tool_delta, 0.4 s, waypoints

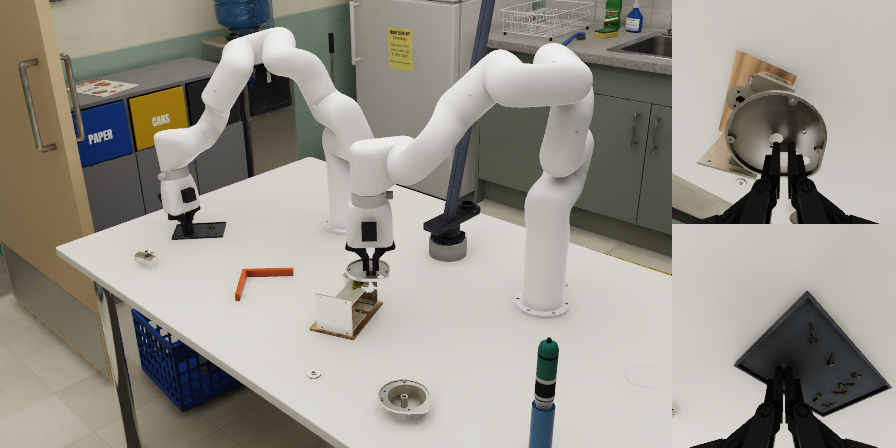R -471 924 2015, 11 99 -11, 70 0 71, 2. L 41 807 1521, 0 100 0, 100 0 -6, 7. Camera 953, -2 42 91, 100 5 0

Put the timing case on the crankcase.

R500500501500500500498 L531452504500500544493
